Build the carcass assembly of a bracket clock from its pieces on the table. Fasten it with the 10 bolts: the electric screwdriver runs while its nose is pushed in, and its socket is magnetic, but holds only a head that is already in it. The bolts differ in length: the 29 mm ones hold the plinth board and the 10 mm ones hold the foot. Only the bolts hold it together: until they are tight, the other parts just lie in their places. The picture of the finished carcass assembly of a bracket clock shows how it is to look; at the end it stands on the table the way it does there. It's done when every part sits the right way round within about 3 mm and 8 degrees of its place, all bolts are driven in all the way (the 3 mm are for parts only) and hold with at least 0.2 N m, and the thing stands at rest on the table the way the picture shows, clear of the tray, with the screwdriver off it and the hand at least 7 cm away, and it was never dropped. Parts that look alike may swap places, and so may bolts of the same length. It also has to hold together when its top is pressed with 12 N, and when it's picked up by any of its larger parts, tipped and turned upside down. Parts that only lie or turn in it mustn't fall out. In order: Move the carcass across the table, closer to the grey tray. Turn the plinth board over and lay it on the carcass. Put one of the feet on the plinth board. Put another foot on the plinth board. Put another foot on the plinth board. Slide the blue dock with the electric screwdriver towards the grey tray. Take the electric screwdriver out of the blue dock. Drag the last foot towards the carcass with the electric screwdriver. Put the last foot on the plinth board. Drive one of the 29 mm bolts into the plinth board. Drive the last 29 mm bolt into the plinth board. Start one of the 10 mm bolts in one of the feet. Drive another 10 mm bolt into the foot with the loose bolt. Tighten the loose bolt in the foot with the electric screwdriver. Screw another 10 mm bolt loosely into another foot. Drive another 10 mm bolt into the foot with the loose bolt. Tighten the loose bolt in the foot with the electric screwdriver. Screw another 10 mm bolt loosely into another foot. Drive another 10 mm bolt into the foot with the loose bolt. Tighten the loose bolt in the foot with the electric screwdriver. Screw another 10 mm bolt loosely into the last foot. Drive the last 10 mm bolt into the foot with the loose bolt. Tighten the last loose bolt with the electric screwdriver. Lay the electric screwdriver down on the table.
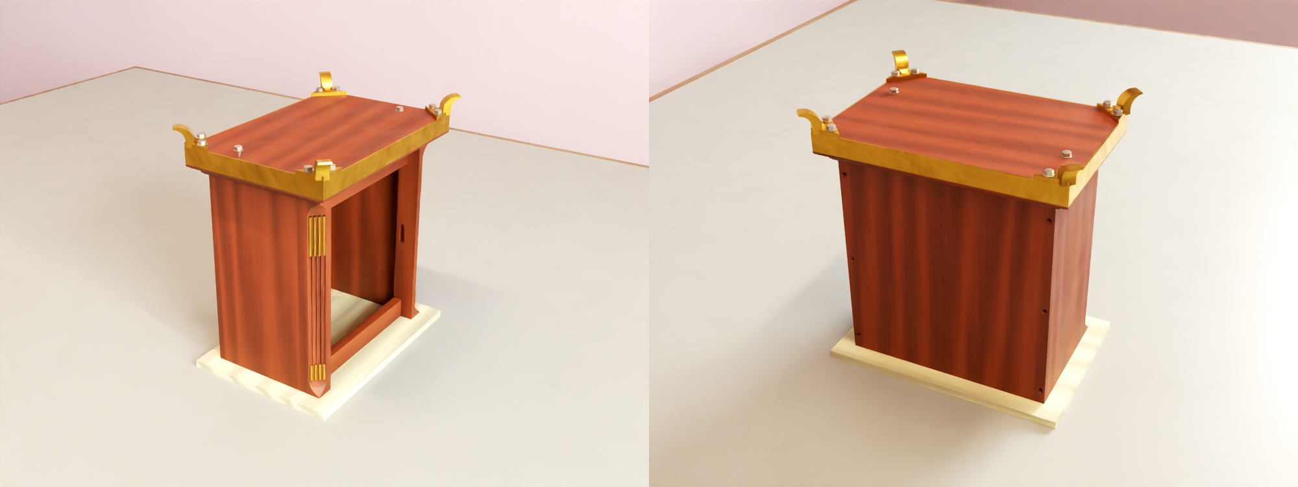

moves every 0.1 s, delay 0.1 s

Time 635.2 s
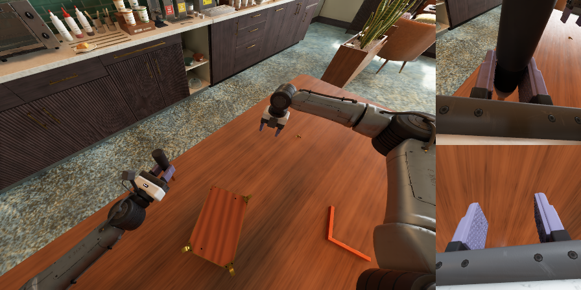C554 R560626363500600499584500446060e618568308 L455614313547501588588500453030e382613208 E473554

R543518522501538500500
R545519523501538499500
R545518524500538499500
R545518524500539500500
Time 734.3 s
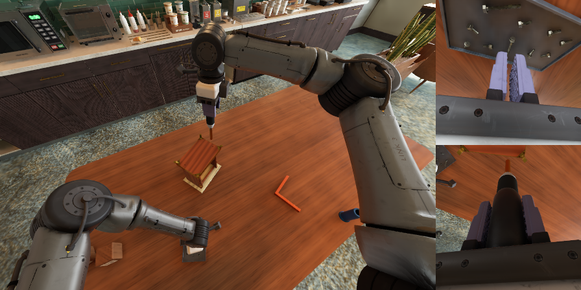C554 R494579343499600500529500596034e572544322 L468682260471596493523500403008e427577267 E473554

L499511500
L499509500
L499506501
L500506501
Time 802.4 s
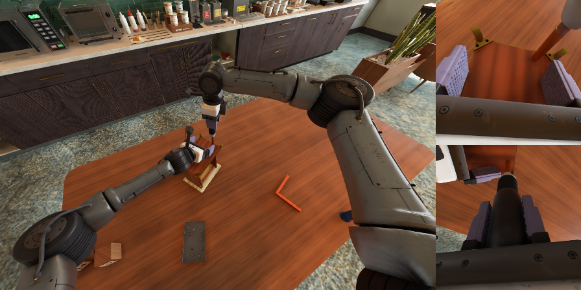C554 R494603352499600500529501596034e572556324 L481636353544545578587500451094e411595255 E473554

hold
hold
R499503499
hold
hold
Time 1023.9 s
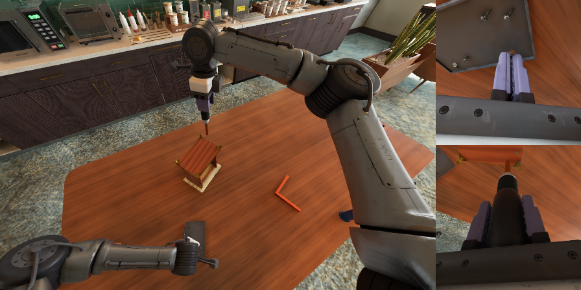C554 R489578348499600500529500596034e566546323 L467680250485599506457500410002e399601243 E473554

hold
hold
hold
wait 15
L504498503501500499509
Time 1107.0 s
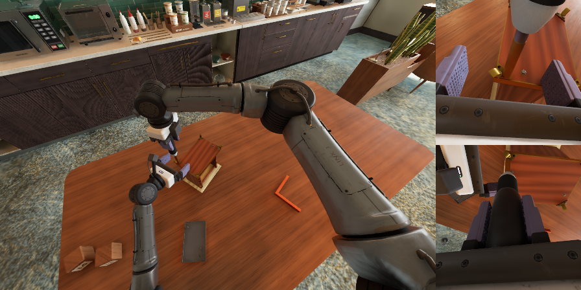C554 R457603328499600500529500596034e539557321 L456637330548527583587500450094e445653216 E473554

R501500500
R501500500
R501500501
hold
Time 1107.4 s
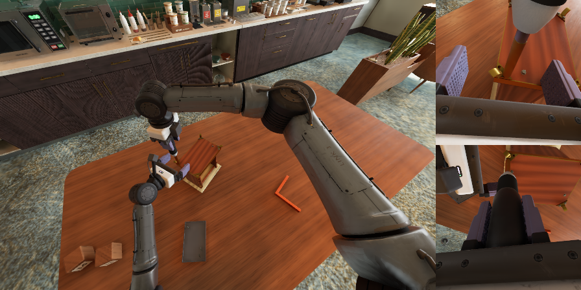C554 R458603328499600500529500596034e540557322 L456637330548527583587500450094e445653216 E473554

R500500502
R499500502
R499500501
R498500500
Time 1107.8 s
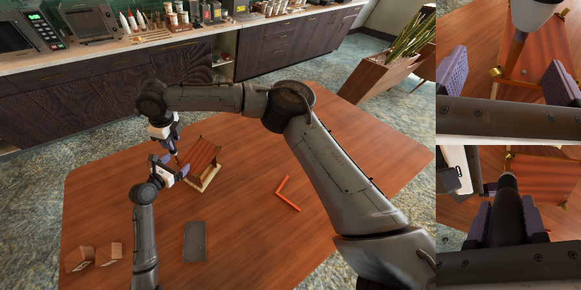C554 R458603328499600499529501596034e539557322 L456637330548527583587500450094e445653216 E473554

R498500499
hold
hold
hold
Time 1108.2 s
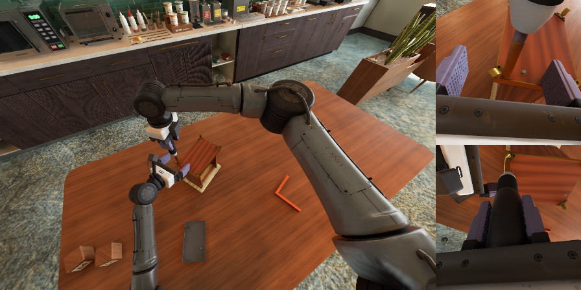C554 R457603328500600500529500596034e539557321 L456637330548527583587500450094e445653216 E473554

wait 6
R500501500
R500502500
R501504500
R501505500
hold
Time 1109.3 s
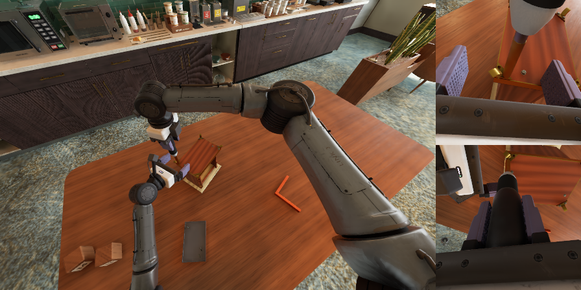C554 R458603328499600500529500596034e539557321 L456637330548527583587500450094e445653215 E473554

hold
hold
hold
hold
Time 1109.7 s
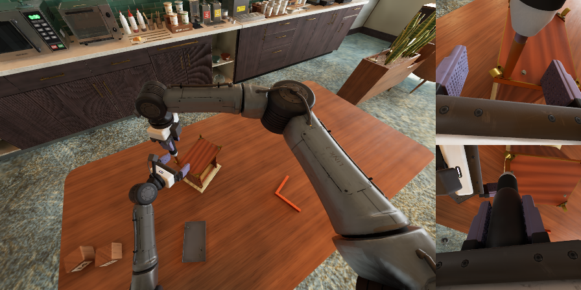C554 R458603328499600500529501596034e539557322 L456637330548527583587500450094e445653215 E473554

hold
hold
hold
hold
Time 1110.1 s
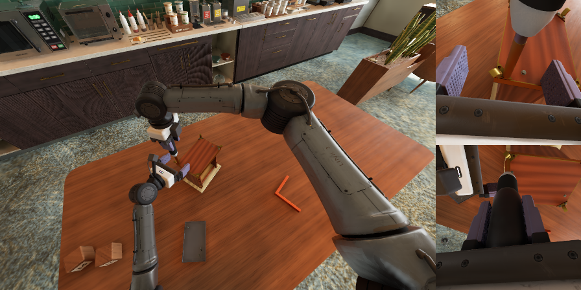C554 R458603328499600500529501596034e539557322 L456637330548527583587500450094e445653215 E473554

hold
hold
hold
hold
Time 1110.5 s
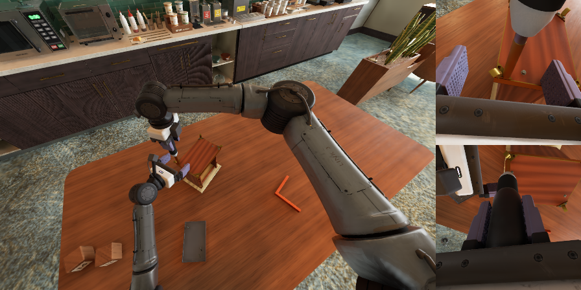C554 R458603328499600500529501596034e539557322 L456637330548527583587500450094e445653215 E473554

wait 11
R500502500
R500499500
R500495500
R500492500
R500488500
R500485501
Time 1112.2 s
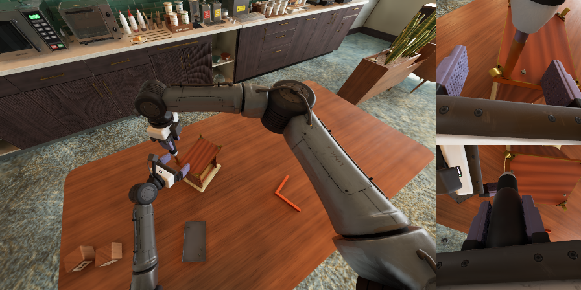C554 R458602328499600500529500596034e539557322 L456637330548527583587500450094e445653216 E473554

R500487500
R500492500
hold
hold
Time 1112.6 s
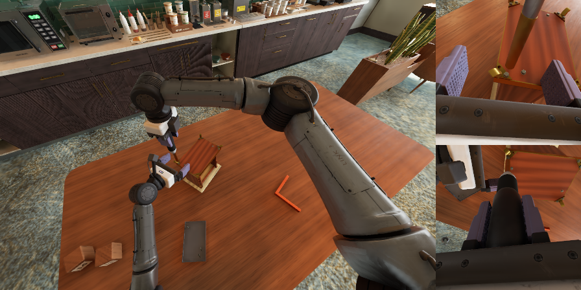C554 R458597328499600500529500596034e539555321 L456637330548527583587500450094e445653216 E473554

hold
hold
hold
hold
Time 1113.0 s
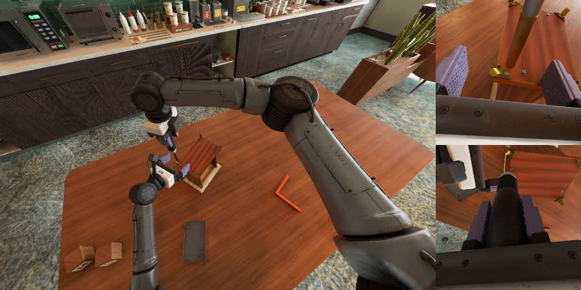C554 R458597328499600500529500596034e539555321 L456637330548527583587500450094e445653216 E473554

hold
hold
hold
hold
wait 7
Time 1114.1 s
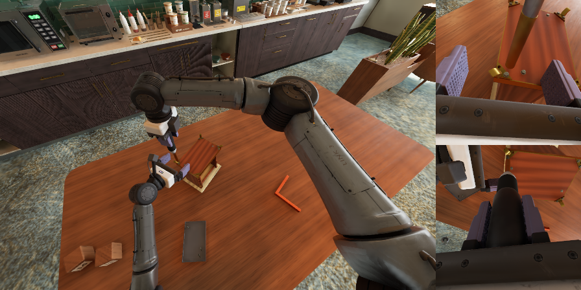C554 R458597328499600500529500596034e539555321 L456637330548527583587500450094e445653216 E473554

hold
hold
hold
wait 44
R502498501 L500499500
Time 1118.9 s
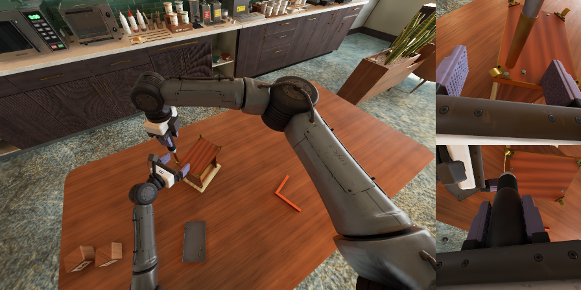C554 R458597328499600500529500596034e539555321 L456637330548527583587500450094e445653216 E473554

R511494505e511494502 L498490497
R523490511 L499480495500500501460
R533486516 L506475495500503503460
R539485518 L518477495499507506460
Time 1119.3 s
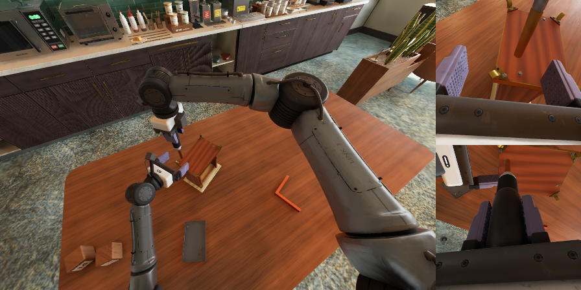C554 R464595331499600500529500596034e544553322 L456632328548527583586501450094e444653216 E473554

R541483518 L533481495497512511500
R542483518e539492502 L546486493496516514460
R542483518 L551492490496518517460e493489519
R543484518 L550499485495519519460
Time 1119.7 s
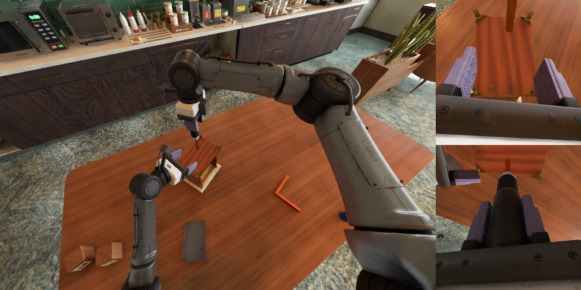C554 R482589338499600500529500596034e560551324 L471625325557539572575512434069e442650222 E473554

R542483518 L545509478493519522460
R542483519e534494496 L542515473493520525460
R542483519 L533525469492519527462
R541482519 L523531466491518528500
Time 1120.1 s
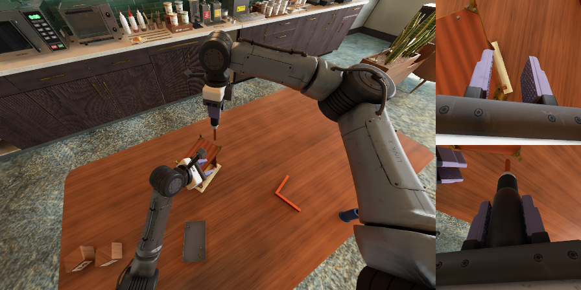C554 R500582346499600500529501596034e575549323 L490629316556565551547526415033e440646228 E473554

R540483518 L511537464490517528500
R537484517 L501540464491515527500
R530487514e519495494 L491541465491513527500e482497497
R521491509 L483540466491511526500
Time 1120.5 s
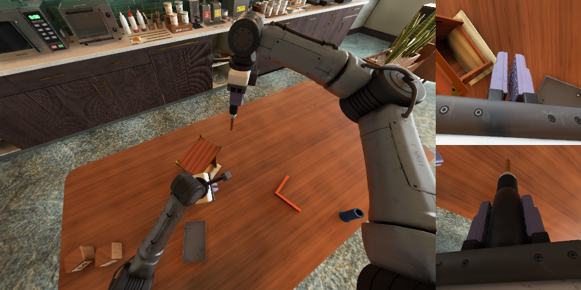C554 R516575353499600500529501596034e587548320 L493645301534589530515527405007e435644230 E473554

R510495505 L476538469492510525500
R503497502 L471537470492508524500
L468534472493507523500
L465531474493506523500e477495491
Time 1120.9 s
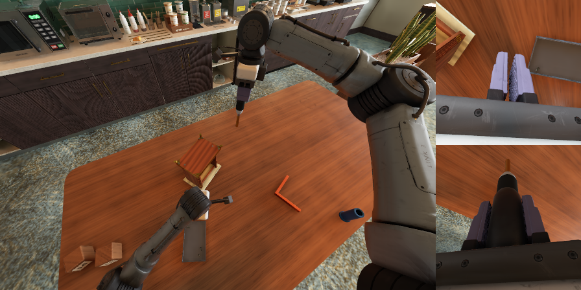C554 R520573355499600500529500596034e591547319 L482660287502599517494517402007e427643226 E473554

L463528475494506522500
L461525477494505520500
L464524479494504518500
L471522483495503515500
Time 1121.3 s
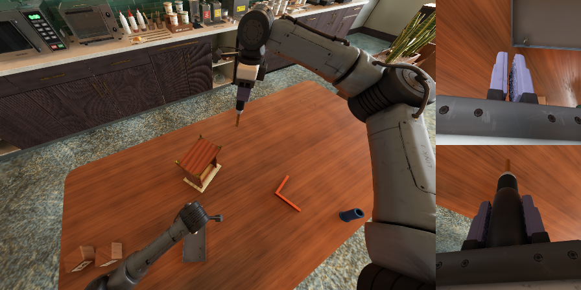C554 R520573355499600500529500596034e591547319 L467672277473596509482505402007e418641222 E473554

L483521490497502509500e492498494
L493519496
L499512500500500501500
hold
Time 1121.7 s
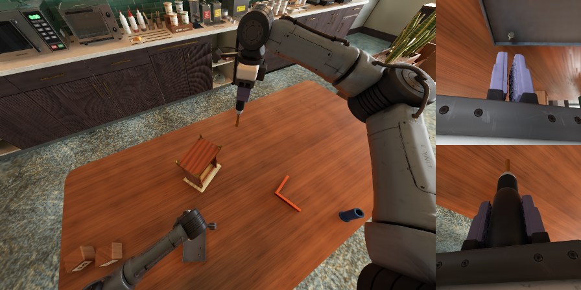C554 R520573355499600500529500596034e591547319 L460680273463592507479499402007e414640218 E473554

hold
hold
hold
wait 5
R492500495
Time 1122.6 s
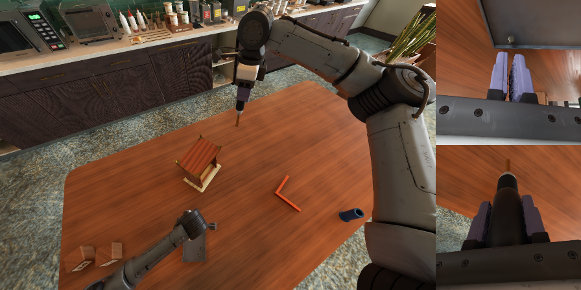C554 R520573355499600500529500596034e591547319 L460681273462592507479499402007e414641218 E473554

R480501489
R468502483
R462502479
R459503476e472495505
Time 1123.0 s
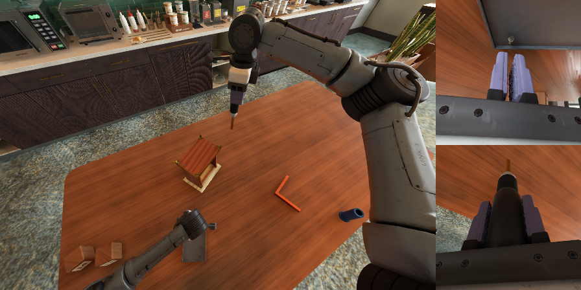C554 R513574351499600500529500596034e586547320 L460681273462592507479499402007e414641218 E473554

R459503475
R459504476
R458505477
R459504478e466496500
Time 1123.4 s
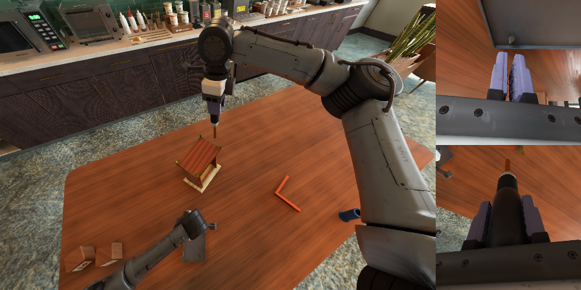C554 R496576341499600500529500596034e574546322 L460681273462592507479499402007e414641218 E473554

R461503478
R469502482
R476502486
R486501492
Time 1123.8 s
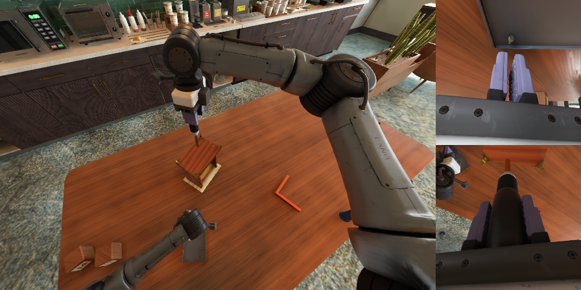C554 R480577332499600500529500596034e560544322 L460680273462592507479499402007e414641218 E473554

hold
hold
hold
hold
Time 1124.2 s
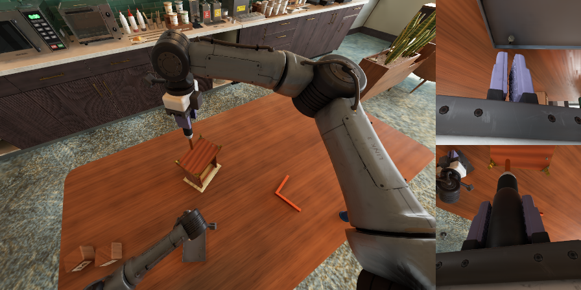C554 R476578330499600500529500596034e556544322 L460680273462592507479499402007e414641218 E473554

hold
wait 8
L499503501500499500500
L499508502500498500500
L499510501
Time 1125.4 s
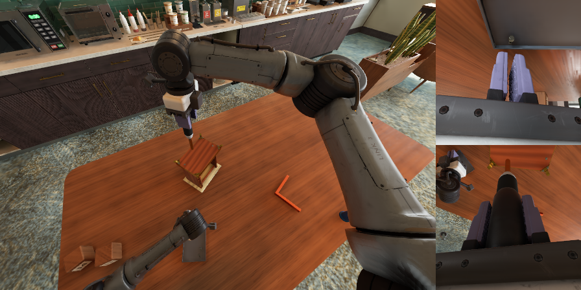C554 R476578330499600500529500596034e557544322 L460681273462592507480499402007e414641218 E473554

L499508501
L499506501
L500506501
L500505500
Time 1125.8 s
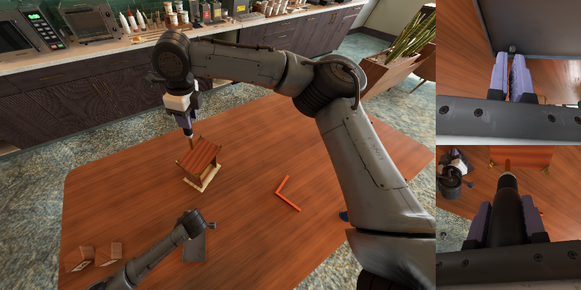C554 R476578330499600500529500596034e557544322 L460684274462592506481499402007e415642218 E473554

hold
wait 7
L500500500500500500497
hold
hold
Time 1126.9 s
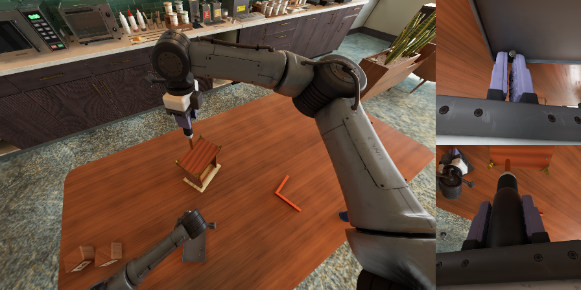C554 R476578330499600500529500596034e557544322 L460685274462592506481499402007e415642217 E473554

hold
L500500500500500500497
hold
hold
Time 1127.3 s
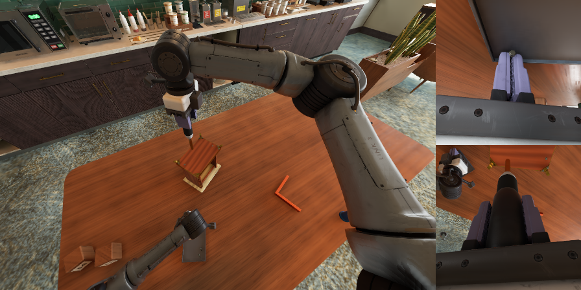C554 R476578330499600500529500596034e557544322 L460685274462592506481499402002e415642217 E473554

L500500500500500500504
hold
hold
hold
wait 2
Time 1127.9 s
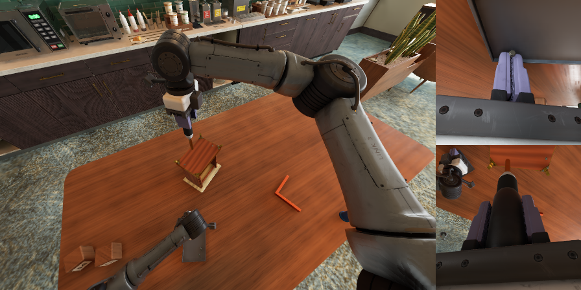C554 R476578330499600500529500596034e557544322 L460685274462592506481499402002e415642217 E473554

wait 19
L500497501500499500509
L499488501
L499479504503498498500e494494503
L499475512510494494500
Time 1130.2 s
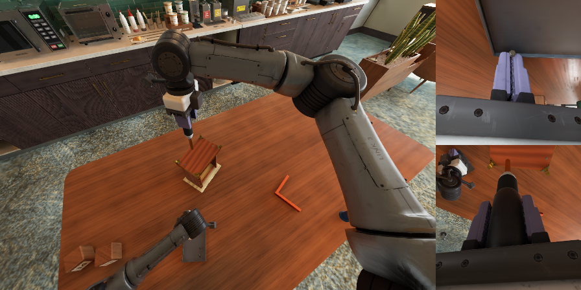C554 R476578330499600500529500596034e557544322 L460682274463593506482500402002e415642217 E473554

L500474520516489489509
L501473526520485484500
L501471530523483480500e495502489
L501470532523482478500
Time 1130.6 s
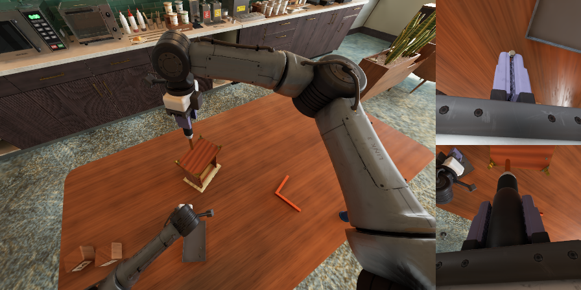C554 R476578330499600500529500596034e557544322 L460671283478594524502525403002e413641216 E473554

L501469532522482476500
L501469532520483474500e503507490
L501469531518484472500
L501468531517485471500e519515490
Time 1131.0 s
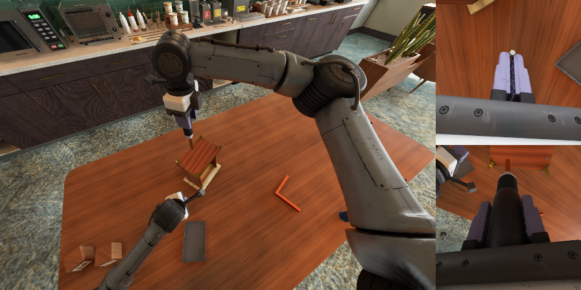C554 R476578330499600500529500596034e557544322 L461658296501587549539545419002e413643212 E473554

L502467531515486470500e532520491
L503468530513487468500e541521495
L502468530512489467500e542517501
L501467531511490466500e545513508
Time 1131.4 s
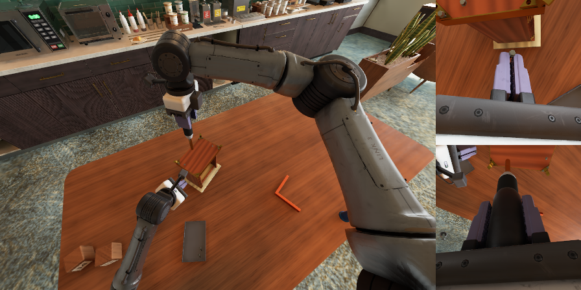C554 R476578330499600500529500596034e557544322 L462644309526569568572533439002e424650209 E473554

L500466531509492468500
L500465532506494473500
L499465532504496480500
L502472531
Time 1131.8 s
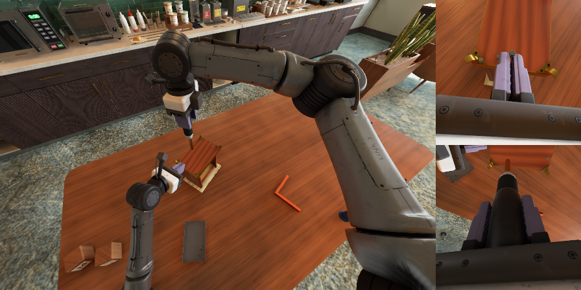C554 R476578330499600500529500596034e557544322 L462630322543545578586504450002e439653215 E473554

L506483527501500497500
L509493522
L508499516
L505500508
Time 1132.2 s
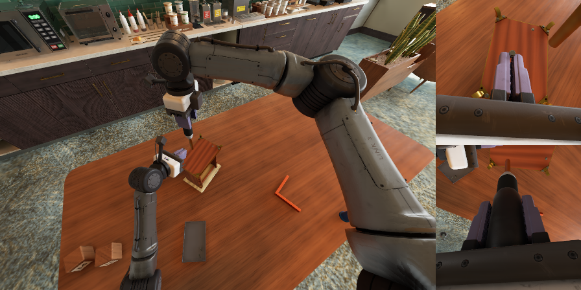C554 R476578330499600500529500596034e557544322 L464624333545542579587500450002e442648226 E473554

hold
L500500500
hold
hold
hold
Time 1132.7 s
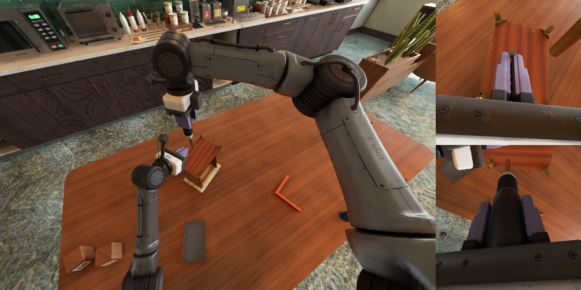C554 R476578330499600500529500596034e557544322 L465624334545542579587500450002e443647228 E473554

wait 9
R495499503
R487499508
R481498511
R481498511
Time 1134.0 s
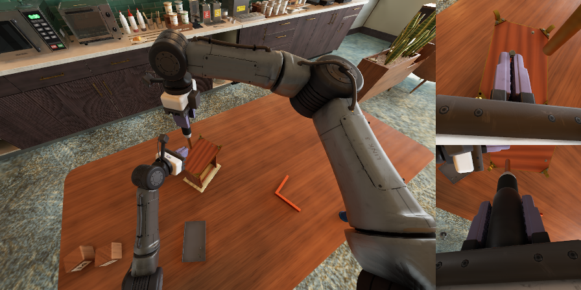C554 R474578331499600500529500596034e554545322 L465624334545542579587500450002e443647228 E473554

R487499508
R494499503
hold
R500499500
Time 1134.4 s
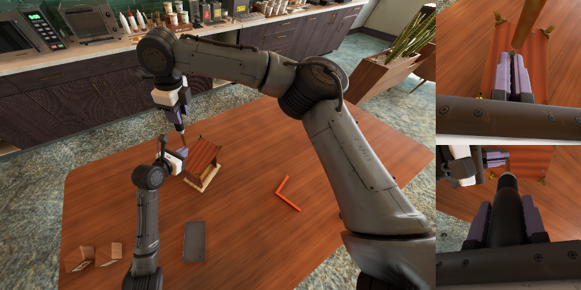C554 R468578334499600500529500596034e548545321 L465624334545542579587500450002e443647228 E473554

hold
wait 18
R500502500
R500507500
R500509501
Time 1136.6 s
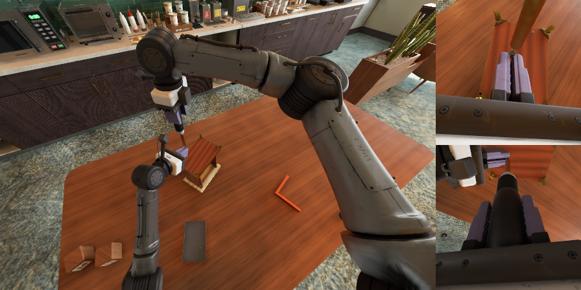C554 R468578334499600500529500596034e548545321 L465624334545542579587500450002e443647228 E473554

R500506501e500500500
R500503500
R500501500
R500502500
